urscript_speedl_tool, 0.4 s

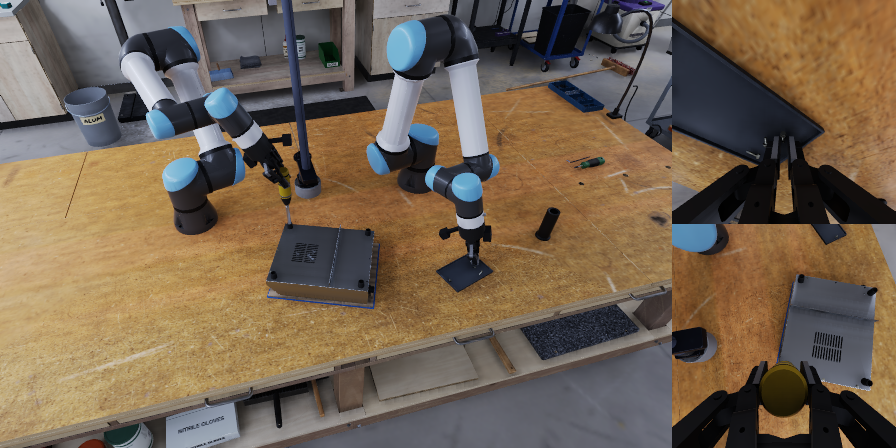R -168 731 972, 48 88 2, 5 0 -100, 36. L 416 969 864, 26 96 -8, 32 -1 95, 8. Camera 999, -1 69 73, 100 2 0

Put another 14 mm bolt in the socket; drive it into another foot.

speedl(in_tool([0.015, -0.002, -0.029, 0.00, 0.00, 0.00]), a=5) # right
rq_move(177) # right
speedl(in_tool([0.000, 0.000, 0.000, 0.00, 0.00, 0.00]), a=5) # left
rq_move(255) # left
